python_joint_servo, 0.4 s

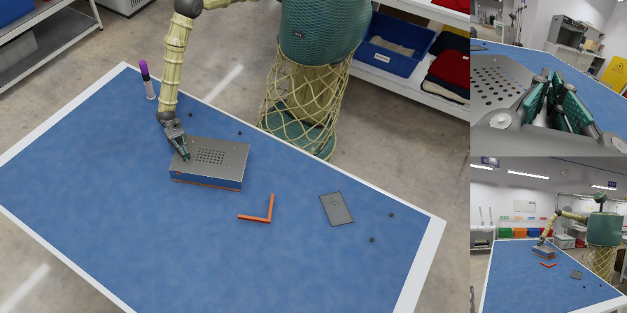R joints 107 12 4 81 -76 72 24, 929 -114 883, 50 87 -5, 87 -50 -2, 6. Torso joints 646. Base. Camera 1575 585 2132, -49 -33 -81, -56 83 -1
arm.servo_j([1.869, 0.201, 0.066, 1.415, -1.319, 1.265, 0.422])
arm.gripper.move(0.006)
torso.move(0.646)
base.move(0.000, 0.000, 0.000)

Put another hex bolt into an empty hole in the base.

arm.servo_j([1.862, 0.200, 0.066, 1.410, -1.318, 1.265, 0.420])
arm.gripper.move(0.003)
